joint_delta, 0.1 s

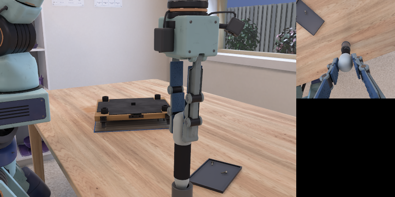R joints 49 34 -24 90 15 60 -69, 249 -482 211, 0 2 -100, -13 -99 -2, 35. Torso joints 347. Base. Camera -43 -867 375, 48 84 -24, 87 -50 -1

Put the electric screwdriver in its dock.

R504500502503503498496465 B500500500
